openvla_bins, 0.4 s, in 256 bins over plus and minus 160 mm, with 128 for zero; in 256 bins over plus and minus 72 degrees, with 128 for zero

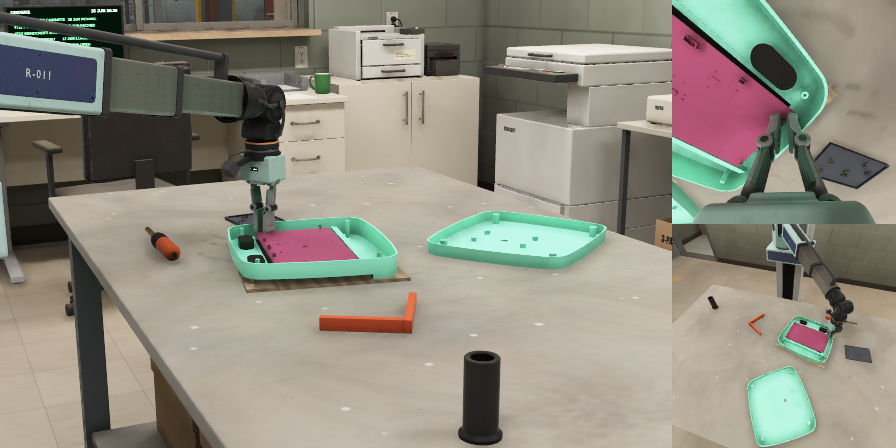R -135 0 1843, 1 97 23, -83 -12 54, 8. Base. Camera 473, -1 -97 -23

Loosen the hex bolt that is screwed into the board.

128 130 127 128 132 129 0 128 128 128
